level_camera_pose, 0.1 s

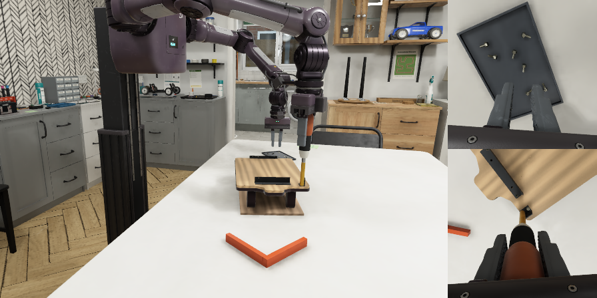R 211 183 819, -1 100 0, 55 1 84, 35. L 240 337 1422, 0 100 0, -99 0 13, 20. Base. Camera 395, 0 25 97, 100 -1 0
R553546455499600500555501584035 L560584605500600500401500513020 B500500500

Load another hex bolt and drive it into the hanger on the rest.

R553546455499600500575501566000
